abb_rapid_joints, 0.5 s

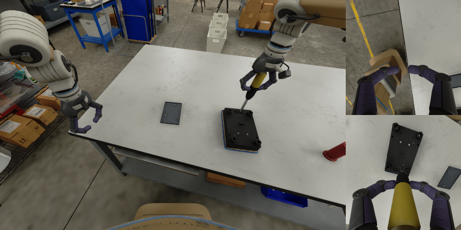R joints 119 14 -140 55 -67 46 35, 522 -303 212, 1 3 -100, -9 100 3, 23, tips 0 -21 129, 0 18 131. L joints 119 35 -124 104 -68 18 -46, 400 291 151, -1 0 -100, 93 -37 -1, 17, tips 0 17 130, 0 -16 131. Torso joints 464. Base. Head 0 50. Camera 103 1 568, 64 0 -77, 0 -100 0
T_ROB_R: MoveAbsJ [118.8,13.9,-139.8,55.2,-66.8,46.0,34.5], vmax, fine, tool0;
T_ROB_R: g_MoveTo 22.7;
T_ROB_R: Set_thumb [0.0,-21.1,129.5];
T_ROB_R: Set_index [0.0,18.2,130.7];
T_ROB_L: MoveAbsJ [119.1,34.9,-124.3,104.0,-67.6,17.6,-46.3], vmax, fine, tool0;
T_ROB_L: g_MoveTo 17.1;
T_ROB_L: Set_thumb [0.0,17.3,130.3];
T_ROB_L: Set_index [0.0,-16.3,130.5];
Set_torso [464.0];
Set_base [0.0,0.0,0.0];
Set_head [0.1,50.0];

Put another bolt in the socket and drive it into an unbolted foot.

T_ROB_R: MoveAbsJ [118.9,14.0,-139.7,55.2,-66.8,46.0,34.5], vmax, fine, tool0;
T_ROB_R: g_MoveTo 7.7;
T_ROB_R: Set_thumb [0.0,-1.7,115.8];
T_ROB_R: Set_index [0.0,-10.7,111.6];
T_ROB_L: MoveAbsJ [119.1,34.8,-124.3,103.8,-67.7,17.7,-46.4], vmax, fine, tool0;
T_ROB_L: g_MoveTo 17.4;
T_ROB_L: Set_thumb [0.0,17.0,130.3];
T_ROB_L: Set_index [0.0,-16.4,130.4];
Set_base [0.2,0.2,1.3];
